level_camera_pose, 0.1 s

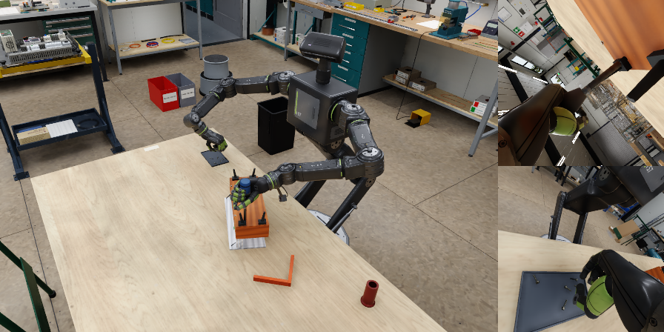R -139 1059 1680, 8 100 -1, 99 -8 -7, 1, tips 17 35 106, 18 60 108, 6 43 74, -10 41 66, -22 40 59. L -23 867 1026, -45 12 -89, 87 -16 -46, 0, tips 16 -43 124, 17 -53 123, 6 -42 79, -10 -38 76, -23 -36 73. Base. Camera 1103, 1 56 83, 100 -2 0
R465765670508600499599492493001t500500500i500500500m500500500r500500500l500500500 L494717507455512411587484454000t500500500i500500500m500500500r500500500l500500500 B500500500

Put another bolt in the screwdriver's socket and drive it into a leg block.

Ri500499500 L494718507455512411587484454000t501487495i502512495m500499495r500498490l502498487
